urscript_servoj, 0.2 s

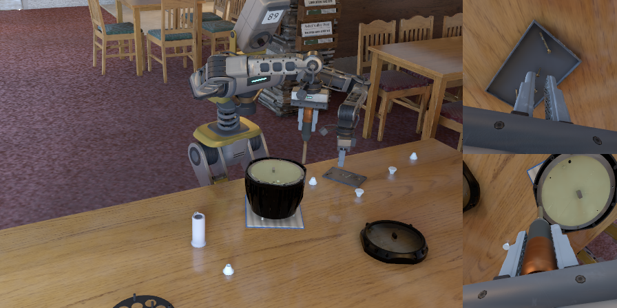R joints 122 23 -107 68 118 -97 94, 516 -141 332, 0 0 -100, -78 -63 0, 31. L joints 69 49 -80 112 75 -89 -75, 401 190 60, 0 0 -100, -69 73 0, 14. Torso joints 359. Base. Camera 1605 -1303 991, -71 56 -44, 61 79 2
servoj([2.1219, 0.3942, -1.8756, 1.1817, 2.0638, -1.6989, 1.6320]) # right
rq_move(184) # right
servoj([1.1991, 0.8566, -1.4018, 1.9485, 1.3057, -1.5513, -1.3125]) # left
rq_move(223) # left
set_torso([0.359])
set_base([0.000, 0.000, 0.0000])

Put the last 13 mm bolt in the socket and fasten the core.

servoj([2.1230, 0.3940, -1.8749, 1.1809, 2.0645, -1.7004, 1.6319]) # right
rq_move(255) # right
servoj([1.1817, 0.8522, -1.4194, 1.9352, 1.2835, -1.5253, -1.4122]) # left
set_base([0.000, 0.000, -0.0003])
